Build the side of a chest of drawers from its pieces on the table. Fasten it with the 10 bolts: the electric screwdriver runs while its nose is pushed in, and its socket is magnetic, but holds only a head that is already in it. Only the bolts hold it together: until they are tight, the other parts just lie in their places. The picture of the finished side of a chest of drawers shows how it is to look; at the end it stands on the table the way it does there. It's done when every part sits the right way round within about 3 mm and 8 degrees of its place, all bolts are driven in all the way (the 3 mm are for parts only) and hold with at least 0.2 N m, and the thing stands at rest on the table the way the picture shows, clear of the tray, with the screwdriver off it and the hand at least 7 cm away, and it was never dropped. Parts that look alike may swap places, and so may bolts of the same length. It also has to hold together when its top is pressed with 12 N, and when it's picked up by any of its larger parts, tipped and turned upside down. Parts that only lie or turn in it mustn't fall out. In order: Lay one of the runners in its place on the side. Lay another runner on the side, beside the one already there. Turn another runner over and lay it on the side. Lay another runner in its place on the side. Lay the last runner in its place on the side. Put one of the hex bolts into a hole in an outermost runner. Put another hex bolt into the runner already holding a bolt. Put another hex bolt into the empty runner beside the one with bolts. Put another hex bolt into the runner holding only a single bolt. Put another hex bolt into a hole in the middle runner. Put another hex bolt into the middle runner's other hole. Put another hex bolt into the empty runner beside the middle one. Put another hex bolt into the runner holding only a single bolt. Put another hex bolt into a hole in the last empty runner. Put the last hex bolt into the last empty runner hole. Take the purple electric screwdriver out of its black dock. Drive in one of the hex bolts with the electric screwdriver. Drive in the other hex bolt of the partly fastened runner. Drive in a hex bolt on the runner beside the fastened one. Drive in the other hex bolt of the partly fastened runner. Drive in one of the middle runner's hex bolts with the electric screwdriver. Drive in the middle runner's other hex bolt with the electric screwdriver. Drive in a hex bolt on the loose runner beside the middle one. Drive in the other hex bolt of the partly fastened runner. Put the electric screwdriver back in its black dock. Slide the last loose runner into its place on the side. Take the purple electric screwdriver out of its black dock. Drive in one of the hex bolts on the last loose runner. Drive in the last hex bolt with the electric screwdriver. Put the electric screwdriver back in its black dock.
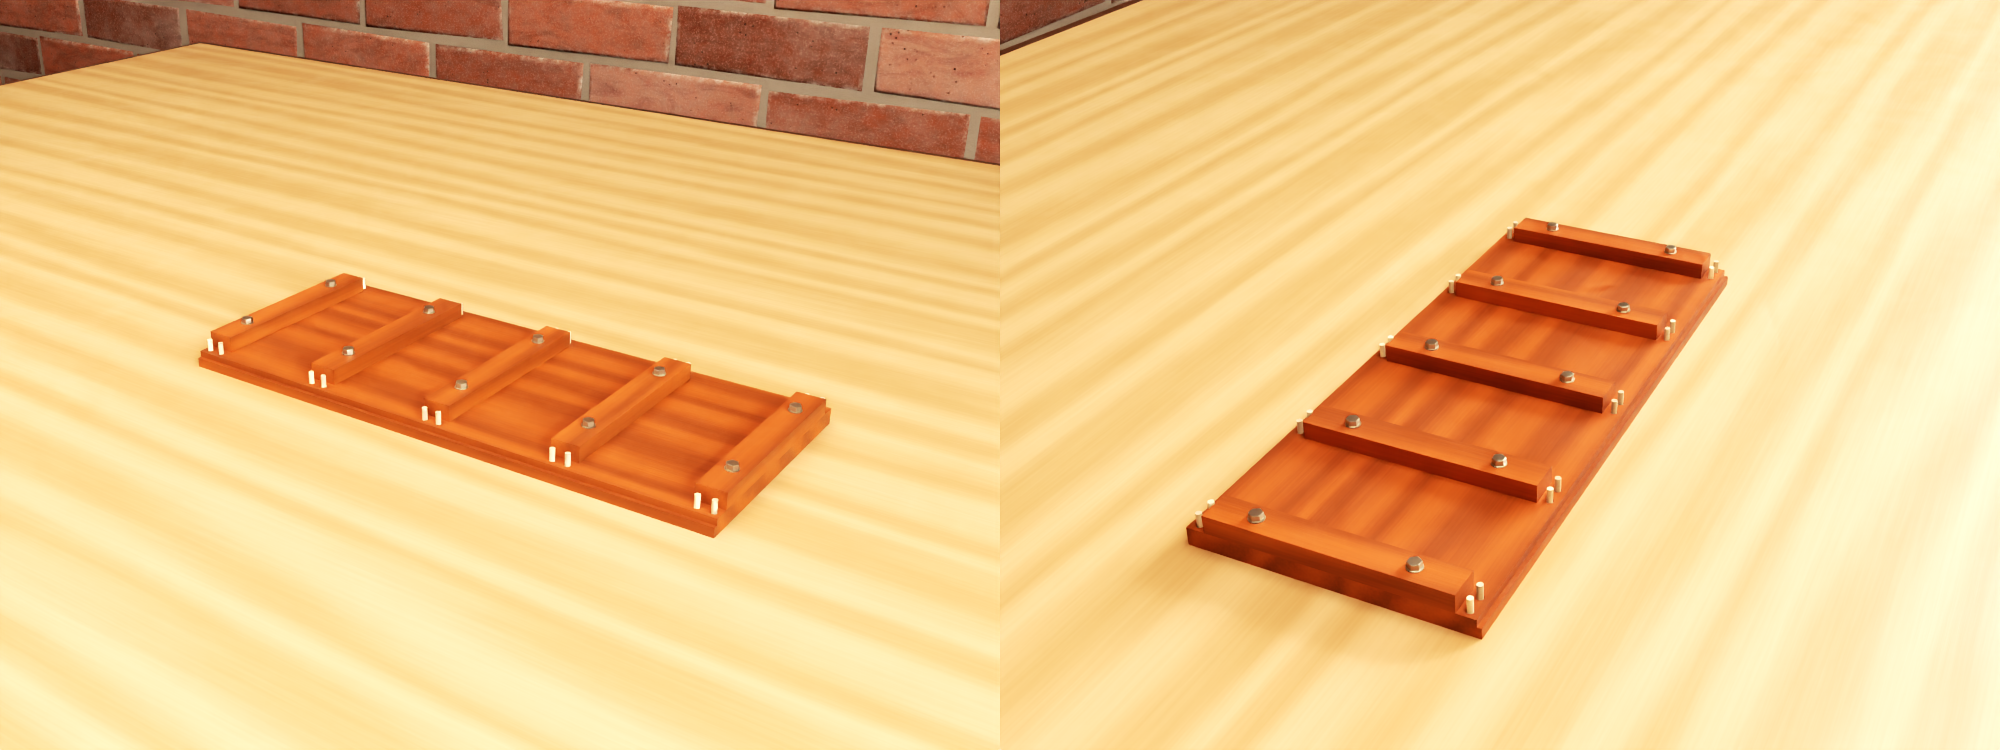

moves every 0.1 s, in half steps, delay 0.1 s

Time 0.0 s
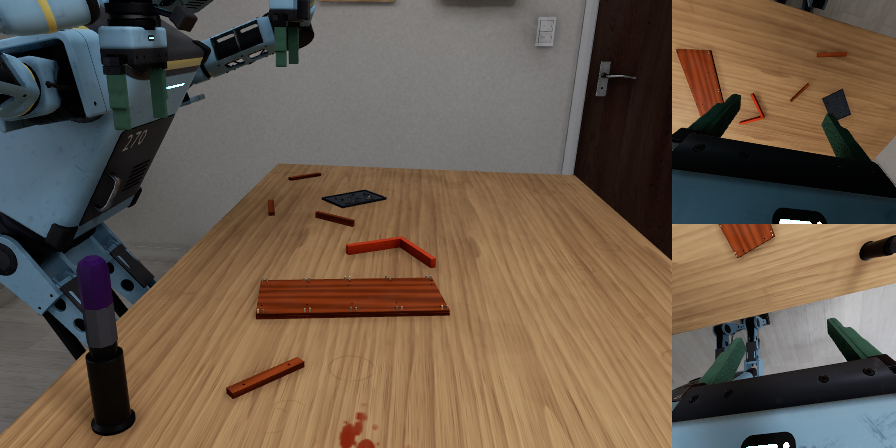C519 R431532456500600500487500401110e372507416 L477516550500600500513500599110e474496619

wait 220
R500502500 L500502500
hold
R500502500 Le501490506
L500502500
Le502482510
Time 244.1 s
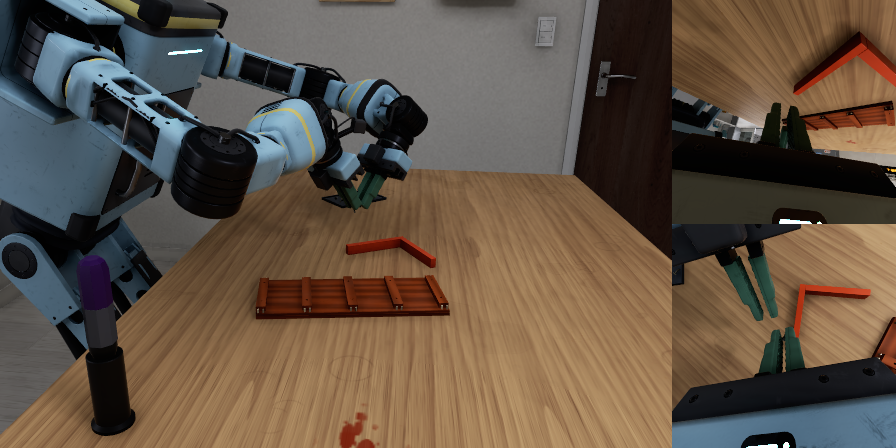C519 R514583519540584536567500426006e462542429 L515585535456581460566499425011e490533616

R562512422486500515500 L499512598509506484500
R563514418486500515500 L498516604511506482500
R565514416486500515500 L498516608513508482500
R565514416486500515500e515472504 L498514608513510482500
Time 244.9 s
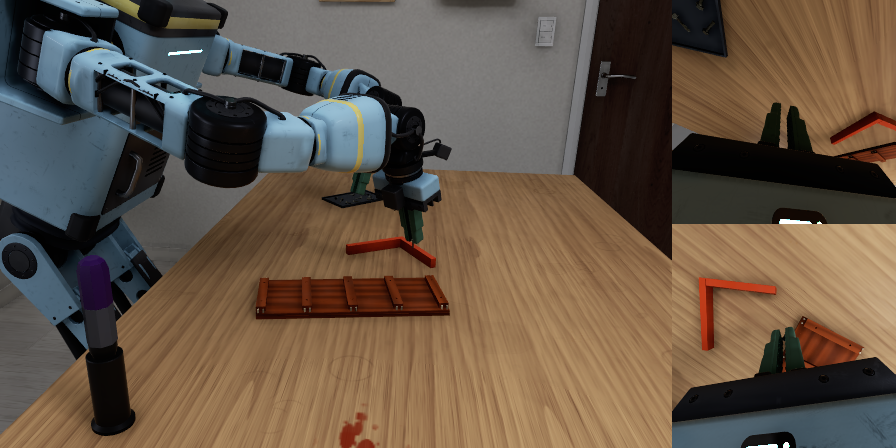C519 R541589485519597518567500426006e467532431 L515591581476595480556496417011e476526647

R535520455491500508500 L502512607515508483500
R518528477 L498516608515508483500
R505528491498500500500 L498512604514508485500
R502522498 L500510595512508486500
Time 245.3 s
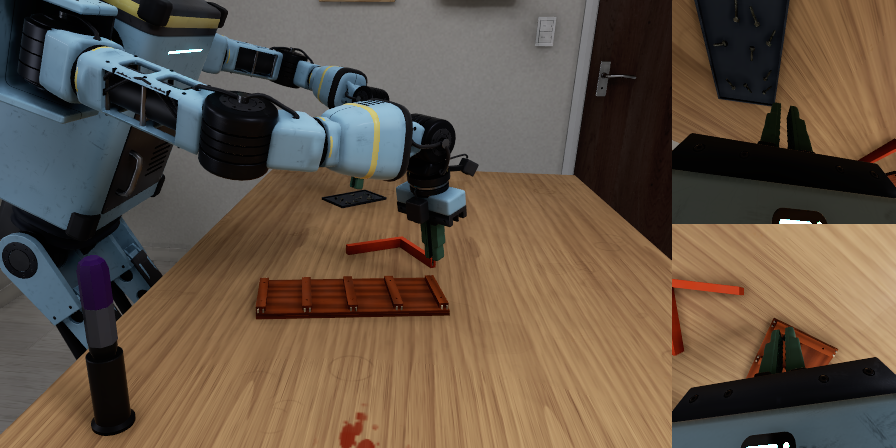C519 R545594478515598514567500426006e469533435 L515594604487599491551498414011e466523659

R502512500 L500514569509506490500
L499522541505504495500
L501522518504502497500
L501520506
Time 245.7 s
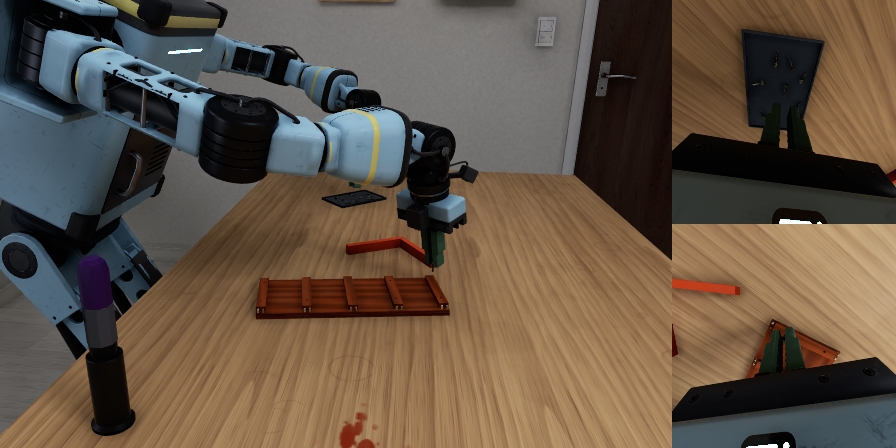C519 R546595478515598514567500426006e469533436 L515598614492600496548500412011e461523662

L500512500
hold
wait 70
L500502500
R500502500 L500508500
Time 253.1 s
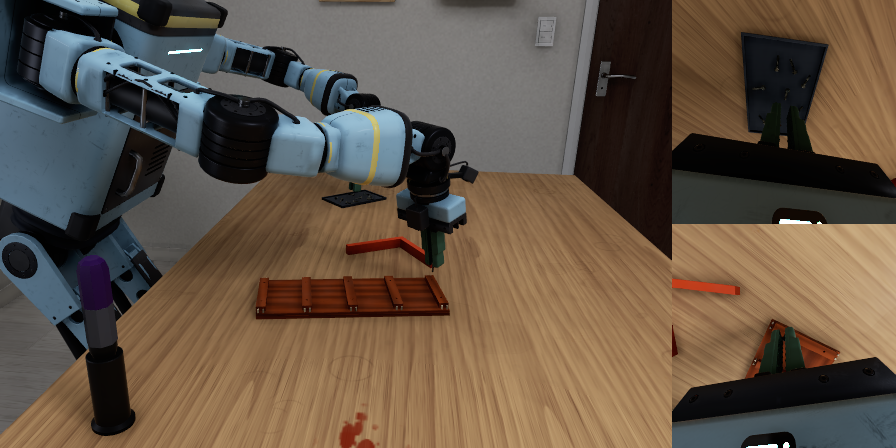C519 R546595478515598514567500426006e469533436 L515600614493600496548500412011e461523662

R500504500 L500516500500498500500
R498510498 L500518500
R498516498 L500518500500498500500
R498514498498500502500 L500518500500498500500
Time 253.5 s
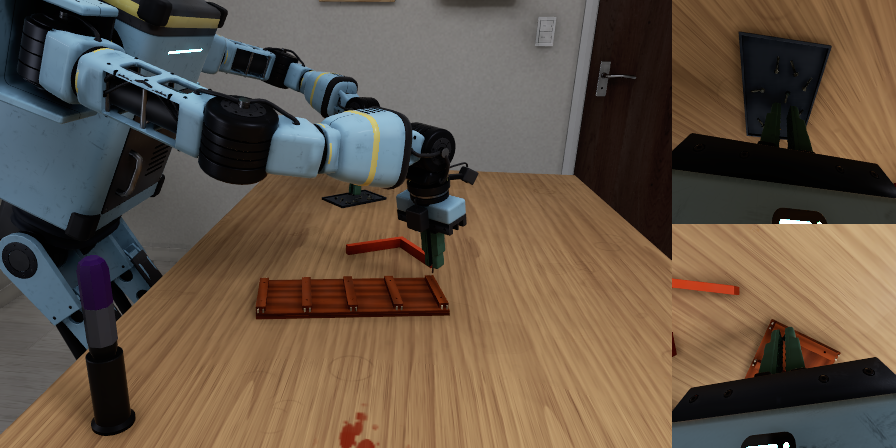C519 R545597478515598514567500426006e469534436 L515603614492600496549500413011e462525661

R498508498 L500518500
R500504500 L500512500
R502506500 L500506500
hold
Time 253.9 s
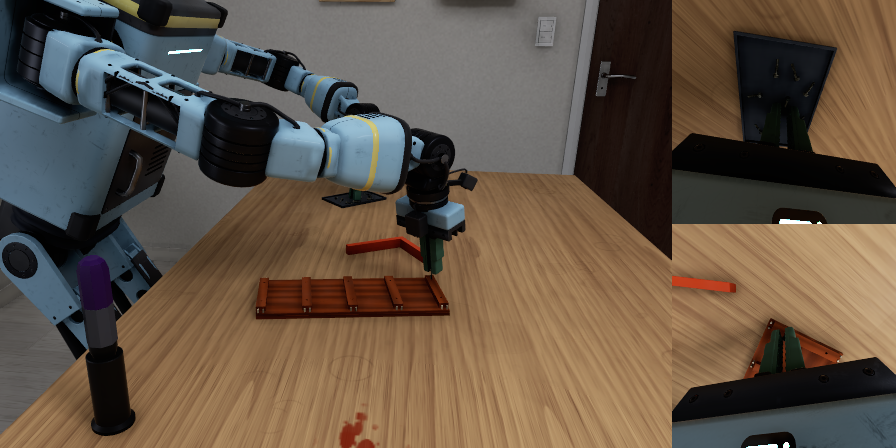C519 R545599478514598513567500426006e469535437 L515606614492600496549500413011e462526661

hold
R498500502
hold
R500500498
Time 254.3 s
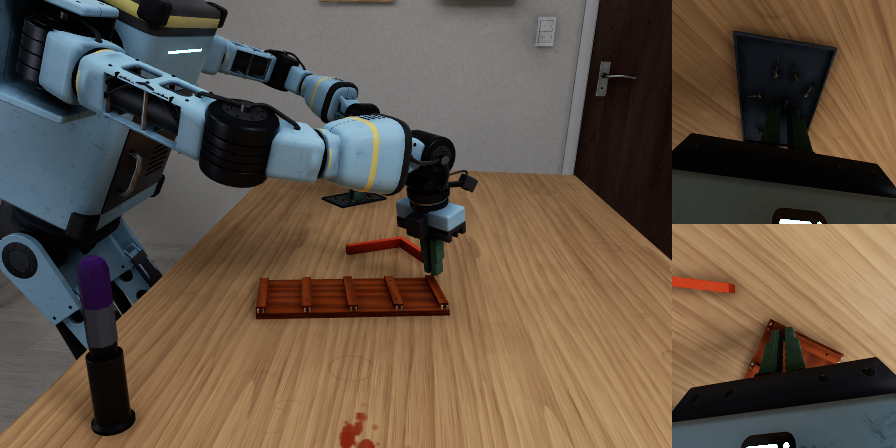C519 R545599478514598513567500426006e469535437 L515606614492600496549500413011e462526661

hold
R502500500
R504500501
R502502502
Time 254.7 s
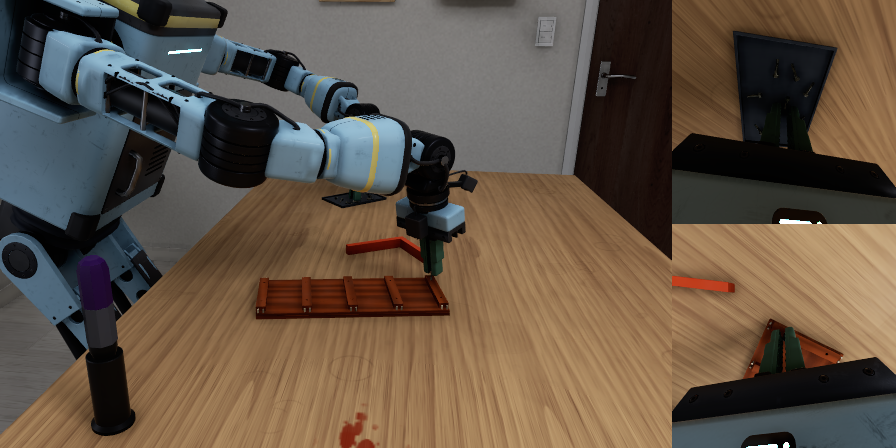C519 R545599478514598513567500426006e469535437 L515606614493600496549500413011e462526661

R498504500
hold
hold
hold
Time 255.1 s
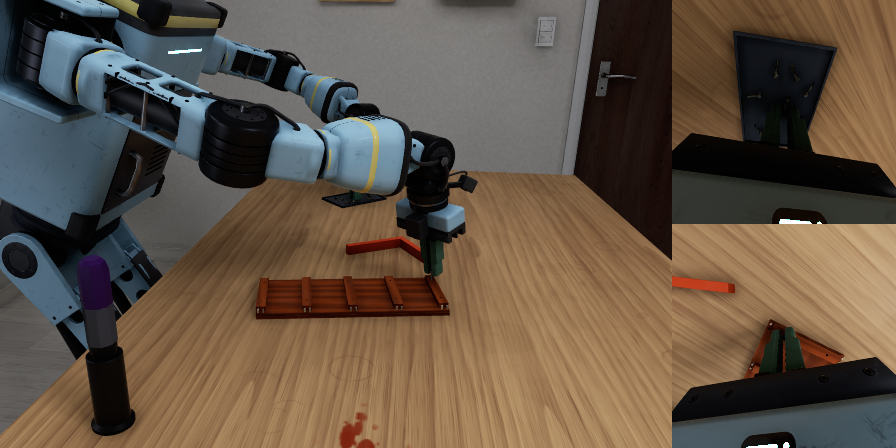C519 R545600478515598513567500426006e469535437 L515606614492600496549500413011e462526661

L500502500500500500489
hold
hold
hold
hold
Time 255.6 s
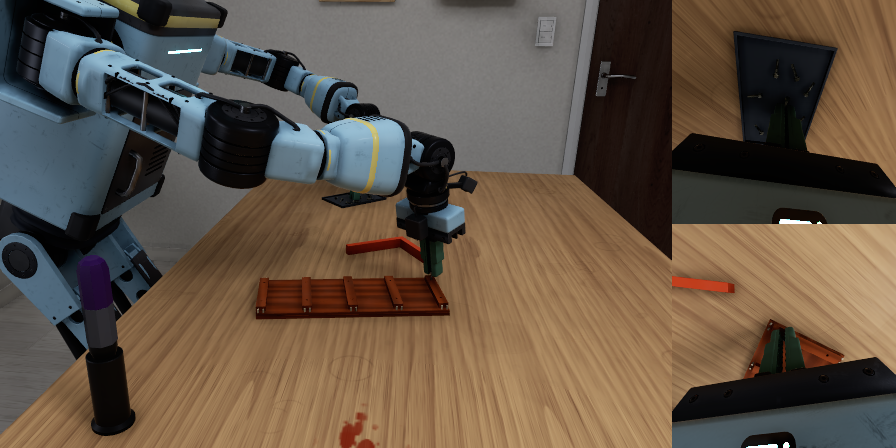C519 R545600478515598513567500426006e469535437 L515606614493600496549500413002e462526661

hold
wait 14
R500504500
R500508500
R500510500
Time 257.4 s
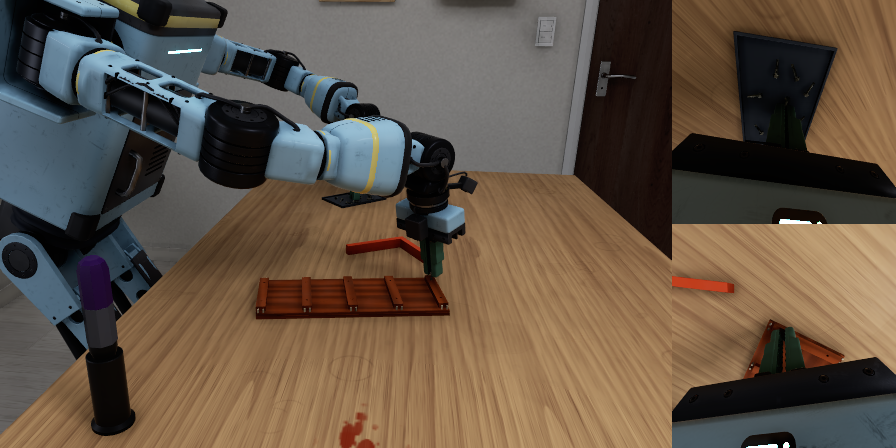C519 R545600478515598513567500426006e469535437 L515606614493600496549500413002e462526661

R500508500500500500514
R500504500500500500509
hold
hold
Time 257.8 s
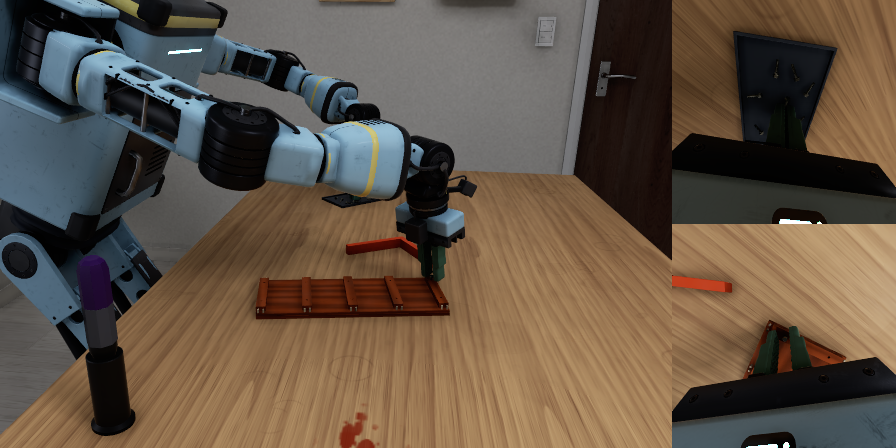C519 R545601478515598513567500426015e469536437 L515606614493600496549500413002e462526661

R500498502 L500500500
R500490502 L500492500
R500480502 L500480498
R496466503502498500500 L499466492498504498500
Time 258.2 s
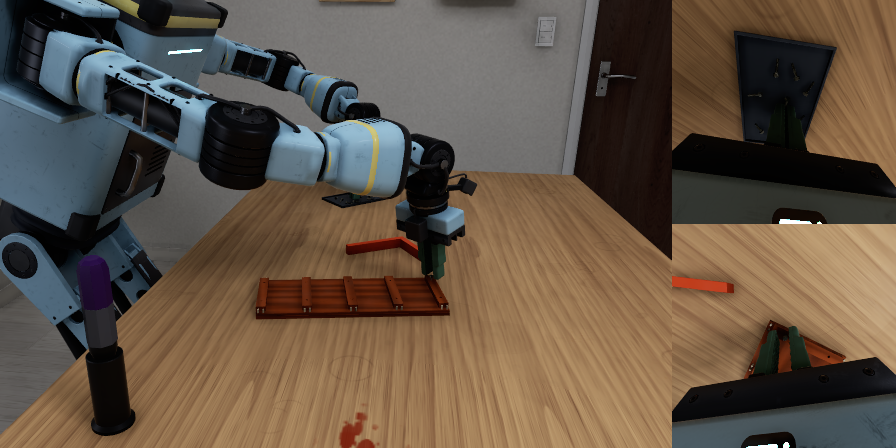C519 R545599478515598513567500426015e469535437 L515604614492600496549500413002e462525661

R491460510504494499500 L499462480493514497500
R481466521506486501500 L498470454487532496500e508488497
R470478536508478501500 L498482427481548493500
R463482545510472500500e493498483 L496488407476560490500
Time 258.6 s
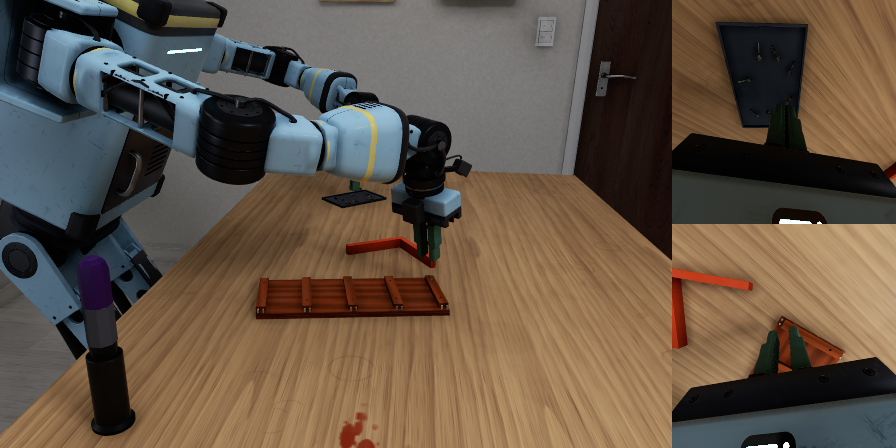C519 R541592483513597519574503433015e468533434 L515597605494599488529490405002e463523661

R459482548512470500500 L493490400473566486500
R460478550514470498500 L495488397473568482500
R458478550514470498500 L497486399472566478500
R460480550514470498500 L495488397474564476500e524510476
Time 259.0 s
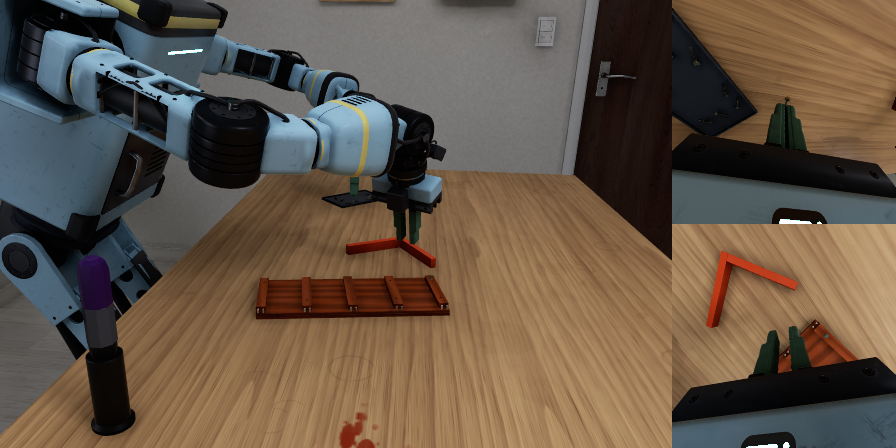C519 R533588493509595530587507451015e466534430 L514595583496596471478471407002e467527656

R460478551514472498500 L495488397473564474500
R460478550513472496500 L495488397475564470500
R460478550515472493500 L495488399476562466500
R460478550515472493500 L495486399475562464500
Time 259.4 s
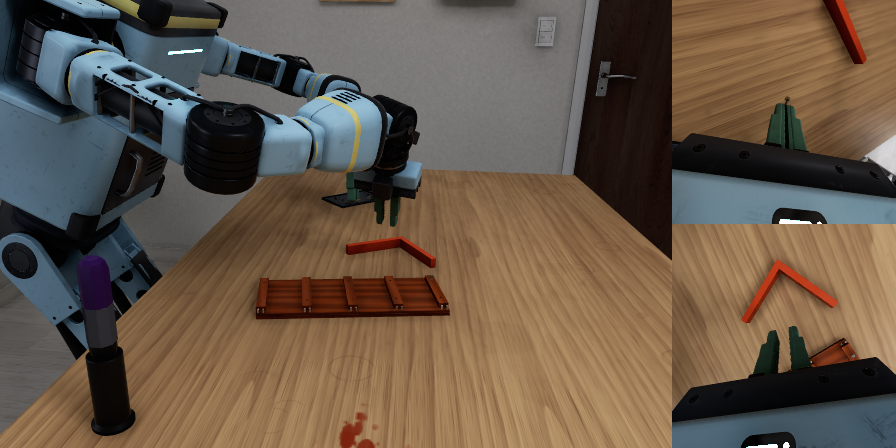C519 R524583504505591541596507472015e465536429 L513592561499589455432467434002e473530650

R460478550515472493500 L493486400475560462500
R460478550517472493500e498504498 L495486399477558459500e526518461
R460480550517474493500 L495486401478554457500
R465480545515476491500 L495486412479548461500
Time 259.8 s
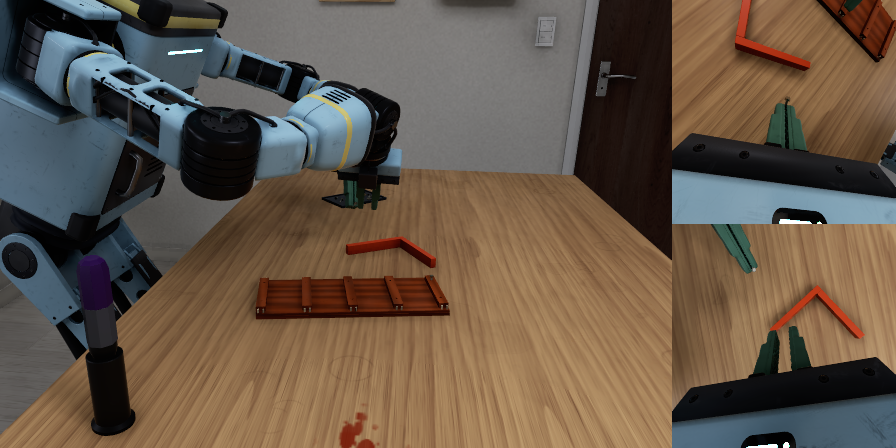C519 R516578515501586552600504492015e464537429 L511589539502580440404484476002e478535641

R470484538513480492500 L496490430484538466500
R479498532507486495500 L498494456490524477500
R490510524504494497500 L499498480494510489500
R495516517502498500500 L501500494
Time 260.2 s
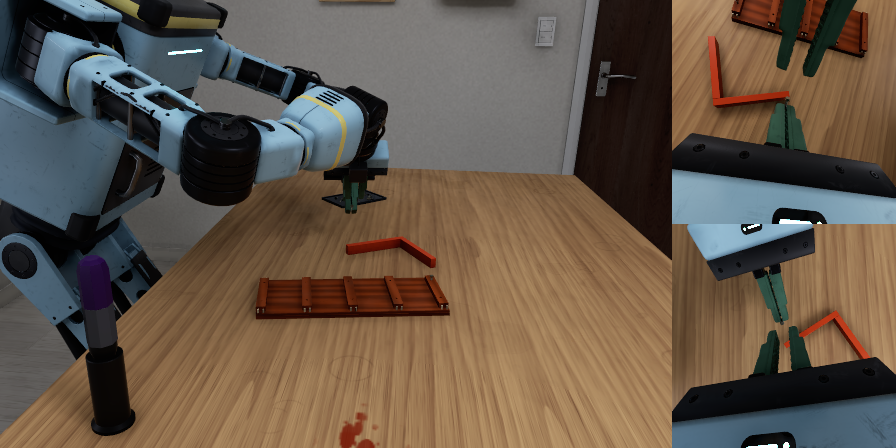C519 R511577522499582557600499503015e464539431 L510588529503574433400500496002e480538636

R498514511
R501508506
hold
R500500500
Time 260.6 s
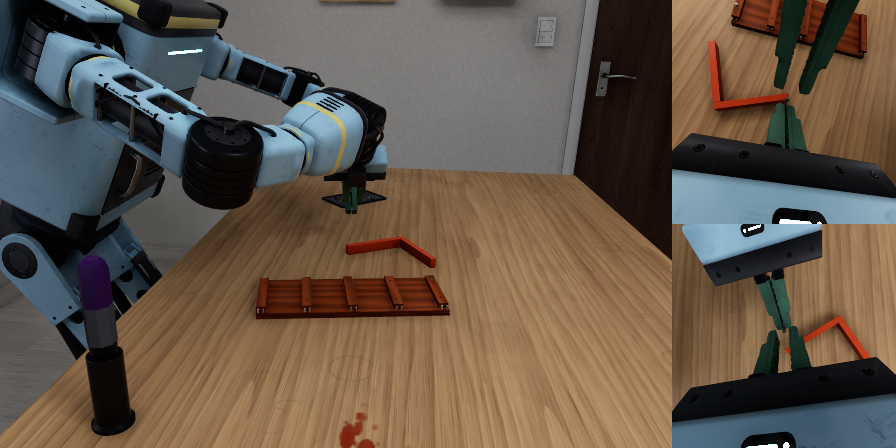C519 R511579524498582557600500504015e464541432 L511588528503574433400500495002e480538636

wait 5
L500500500500502500500
hold
hold
hold
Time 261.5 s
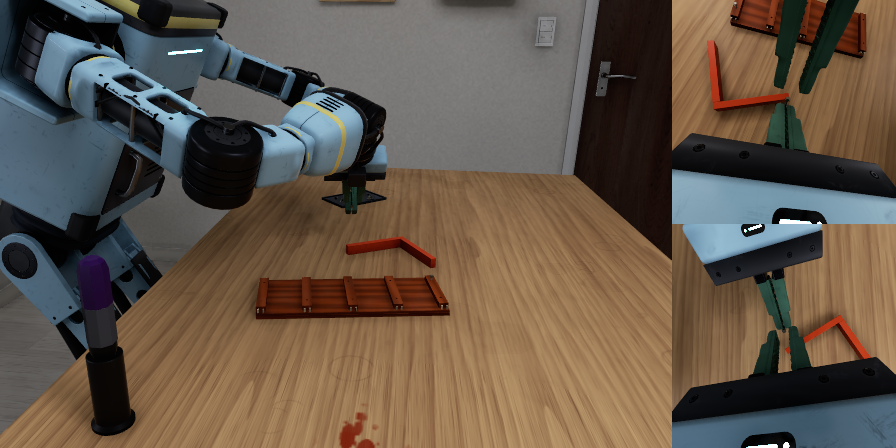C519 R511579523498582557600500503015e464541432 L511588528502574433400500496002e480538636

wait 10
R500502502
R499506506
R498516511
R498524514500498500500
R500520514
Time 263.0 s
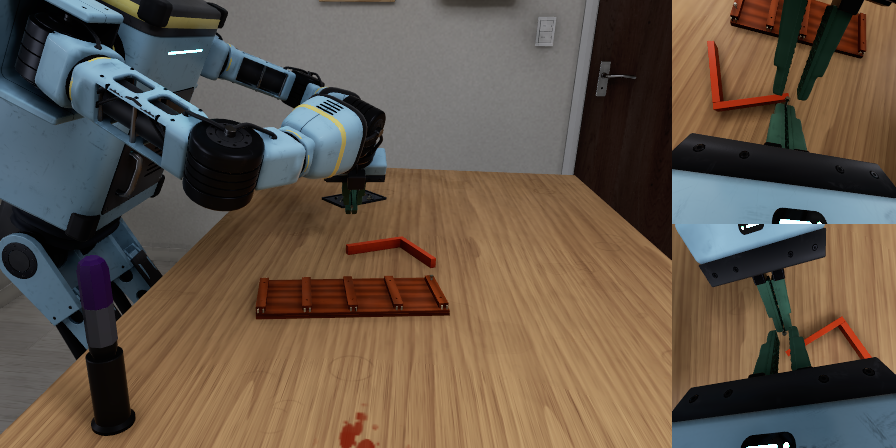C519 R511582525498582557600500504015e464542433 L511588528502574433400500496002e480538636

R500512510
R501506504
hold
R500500500
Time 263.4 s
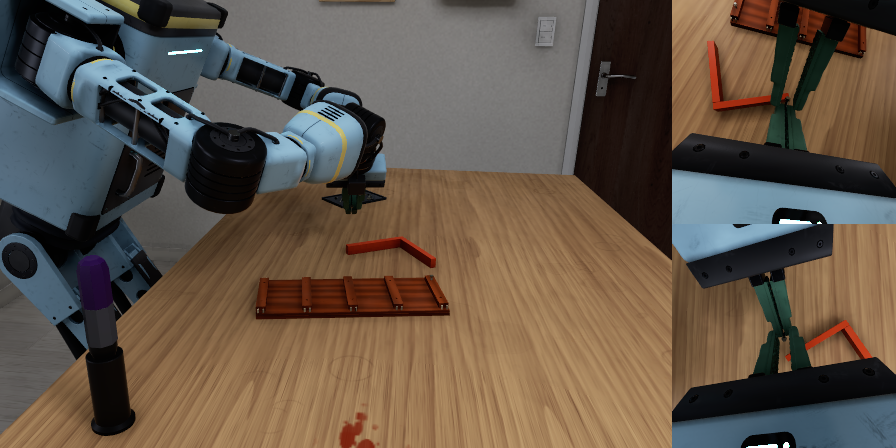C519 R511584527498582557600500504015e464543435 L511588528502574433400500496002e480538636

R498500500500500500485
hold
R500500500
hold
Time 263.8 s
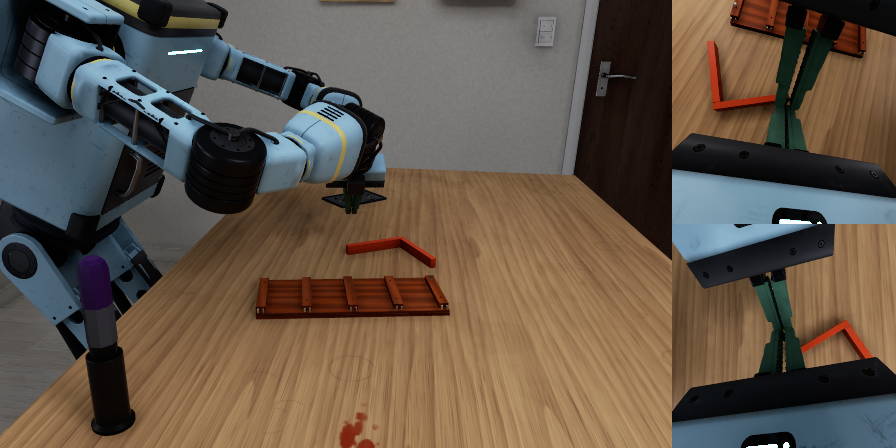C519 R510584527498582557600500504006e464543435 L511588528503574433400500496002e480538636

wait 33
L498500500500500500514
L498500500500500500508
L500500500
hold
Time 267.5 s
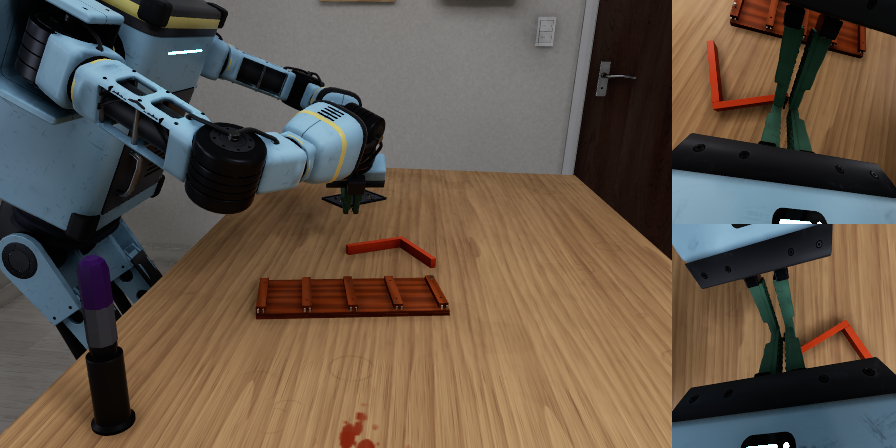C519 R511584527498582557600500504006e464543435 L510588528503574433400500496009e480538636

R500498498 L500498502
R501492492 L500494510
R504488485498500500500 L499488520500498502500
R511492472494500501500 L500486533501492506500
R523498456488500500500 L499488543503484516500
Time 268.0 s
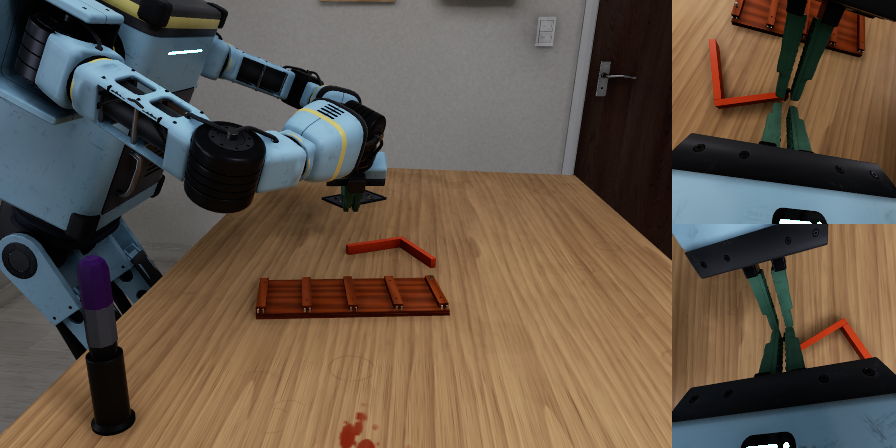C519 R511582525498583556600500504006e464541433 L510586531503574433400499495009e478536640

R537506433482500499500 L499498553505468532500
R549512417477500498500 L498506561509454543500e481480534
R553514408473500498500 L496510570511444551500
R554514403473500498500 L494510572511440553500
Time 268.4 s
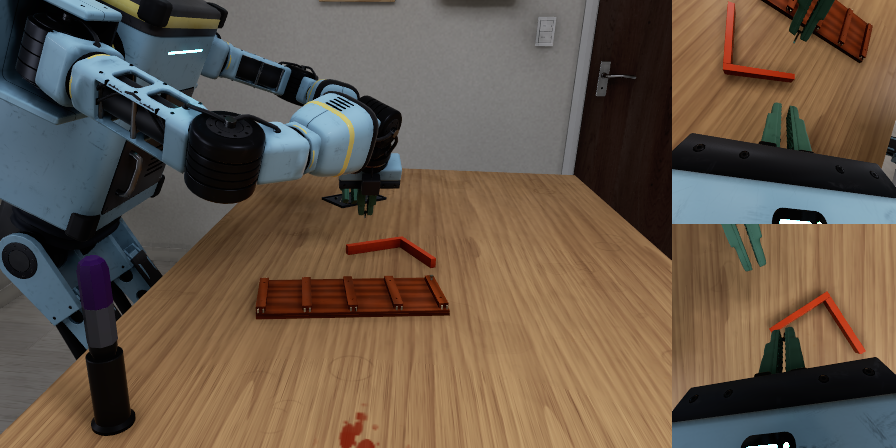C519 R519584509498590544600500504006e465536431 L510586544501578437408476468009e474533647

R552516404473500498500e512468498 L492514574511438553500
R554514403473500498500 L494512574513438551500
R554512401471500499500 L494512574514436548500
R552514404471500499500 L495510576514436546500
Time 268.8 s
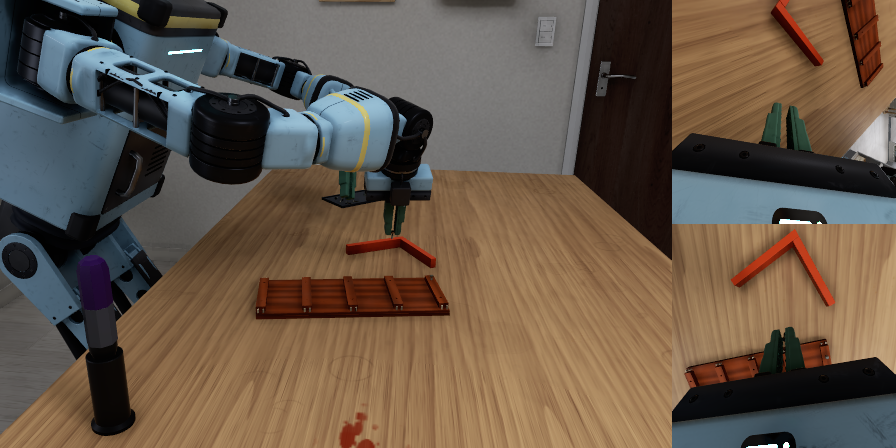C519 R531587488499597526600500504006e468530432 L509589560497583444447452430009e468530655

R552514404473500497500 L493510576516434546500
R552514410473500497500 L494510574516434546500
R543514420477500498500 L494510572516434544500e478478524
R534516439482500499500 L494510574517432542500
